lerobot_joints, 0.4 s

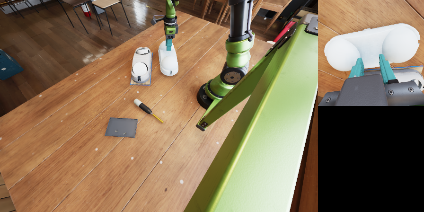R joints -11 24 -28 105 -5 65 95, 394 -86 116, -1 -1 -100, -70 71 0, 38. Camera 21 451 527, 30 -36 -88, -77 -64 0
{"j1.pos": -10.8, "j2.pos": 23.5, "j3.pos": -27.8, "j4.pos": 105.0, "j5.pos": -5.2, "j6.pos": 64.7, "j7.pos": 95.0, "grip.pos": 41}

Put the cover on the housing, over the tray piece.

{"j1.pos": -9.5, "j2.pos": 26.8, "j3.pos": -26.8, "j4.pos": 106.9, "j5.pos": -1.1, "j6.pos": 58.9, "j7.pos": 94.8, "grip.pos": 41}
